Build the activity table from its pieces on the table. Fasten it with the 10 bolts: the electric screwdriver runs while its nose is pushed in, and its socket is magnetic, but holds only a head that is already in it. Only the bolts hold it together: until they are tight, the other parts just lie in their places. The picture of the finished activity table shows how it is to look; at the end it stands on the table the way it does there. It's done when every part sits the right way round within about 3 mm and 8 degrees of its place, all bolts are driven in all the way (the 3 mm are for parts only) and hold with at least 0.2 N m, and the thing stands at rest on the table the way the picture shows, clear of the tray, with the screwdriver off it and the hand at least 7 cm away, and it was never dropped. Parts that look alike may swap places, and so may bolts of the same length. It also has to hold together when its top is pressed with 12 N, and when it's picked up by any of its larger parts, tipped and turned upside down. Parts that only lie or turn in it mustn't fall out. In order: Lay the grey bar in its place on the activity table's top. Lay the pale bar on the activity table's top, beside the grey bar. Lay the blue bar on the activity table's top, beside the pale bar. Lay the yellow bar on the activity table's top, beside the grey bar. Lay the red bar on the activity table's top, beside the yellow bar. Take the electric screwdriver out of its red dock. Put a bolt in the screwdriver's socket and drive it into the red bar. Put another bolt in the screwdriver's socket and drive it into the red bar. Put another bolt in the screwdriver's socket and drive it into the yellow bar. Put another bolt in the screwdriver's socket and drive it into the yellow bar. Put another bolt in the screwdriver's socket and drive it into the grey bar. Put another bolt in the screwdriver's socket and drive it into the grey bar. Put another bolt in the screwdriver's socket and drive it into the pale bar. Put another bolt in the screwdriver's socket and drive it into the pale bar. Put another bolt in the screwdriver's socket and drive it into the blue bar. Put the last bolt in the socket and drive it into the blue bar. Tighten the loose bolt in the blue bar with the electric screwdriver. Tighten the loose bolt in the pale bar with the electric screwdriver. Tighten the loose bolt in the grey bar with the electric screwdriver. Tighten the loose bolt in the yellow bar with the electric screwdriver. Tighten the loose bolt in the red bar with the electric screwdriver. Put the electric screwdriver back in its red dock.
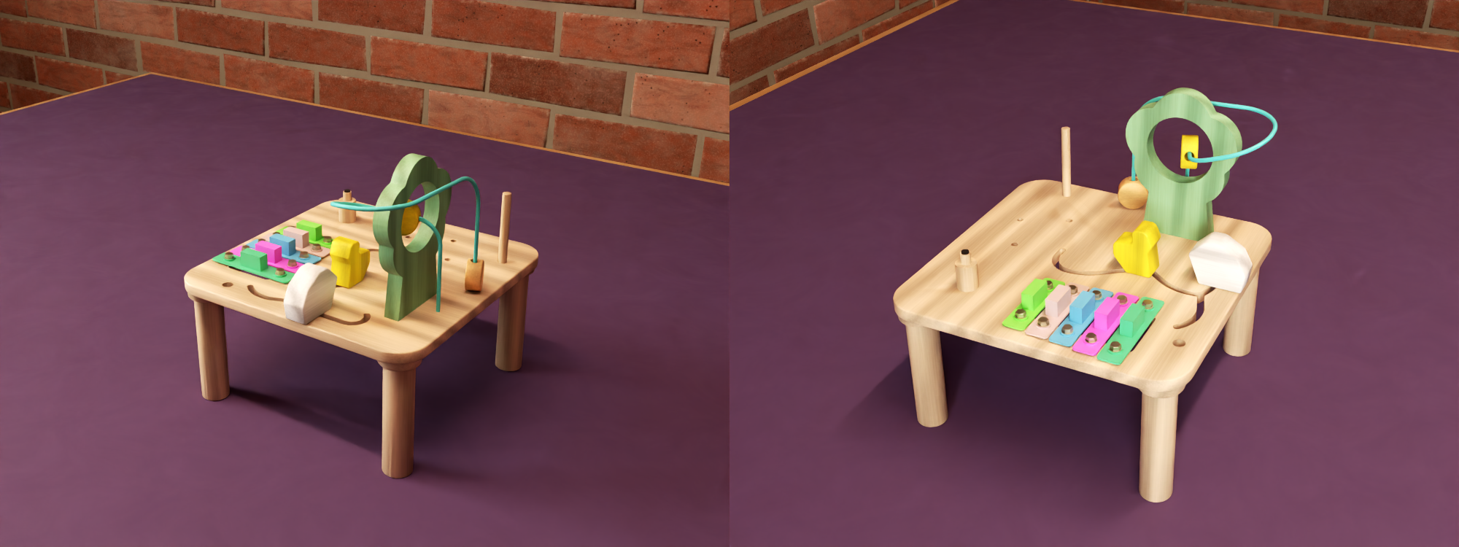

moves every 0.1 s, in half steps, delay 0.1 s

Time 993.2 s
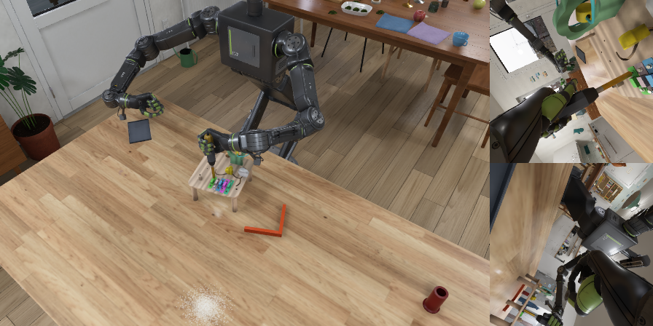C545 R405747567569512428572501569000t517539606i519551608m506543570r490541562l478540556e385713646 L454722480413532462538493408000t565405579i521470572m505472561r489473554l473467562e554724524

hold
hold
L504500503
L504498500
L503498501
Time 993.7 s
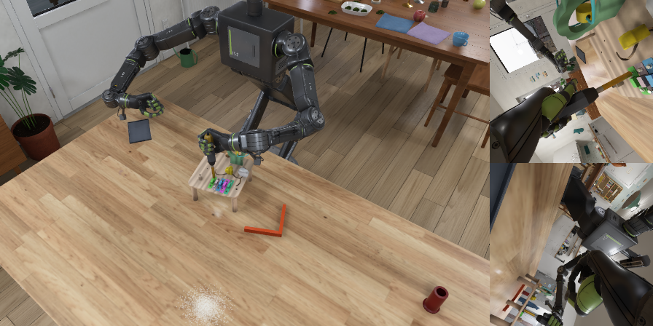C545 R405747567569512428572501569000t517539606i519551608m506543570r490541562l478540556e385713646 L454722480413532462538493408000t565405579i521470572m505472561r489473554l473467562e554724524

L500498504
L498498505
hold
L501498502
L504498503
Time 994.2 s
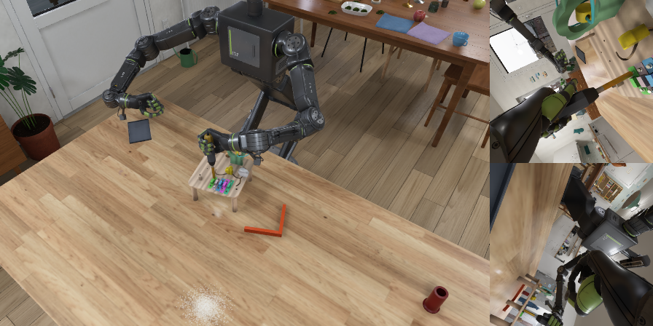C545 R405747567569512428572501569000t517539606i519551608m506543570r490541562l478540556e385713646 L454722480413532462538493408000t565405579i521470572m505472561r489473554l473467562e554724524

hold
L500498504
hold
L501500502
L503500501
hold
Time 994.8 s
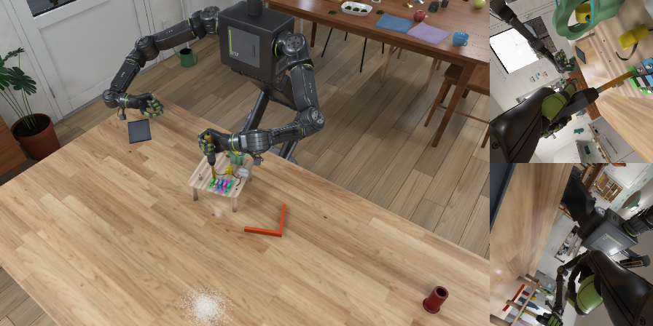C545 R405747567569512428572501569000t517539606i519551608m506543570r490541562l478540556e385713646 L454722480413532462538493408000t565405579i521470572m505472560r489473554l473467562e554724524

hold
hold
hold
hold
hold
hold
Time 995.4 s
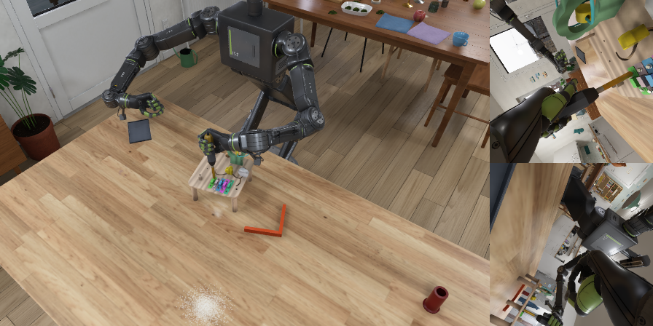C545 R405747567569512428572501569000t517539606i519551608m506543570r490541562l478540556e385713646 L454722480413532462538493408000t565405579i521470572m505472561r489473554l473467562e554724524

hold
hold
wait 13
L502502504
L501504502
L501506502
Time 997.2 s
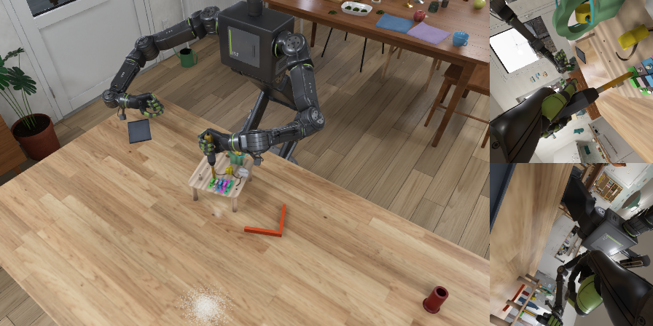C545 R405747567569512428572501569000t517539606i519551608m506543570r490541562l478540556e385713646 L454722480413532462538493408000t565405579i521470572m505472561r488473554l473467562e554724524

L501508502
L501510502
L503512501
L503512501
L501512502
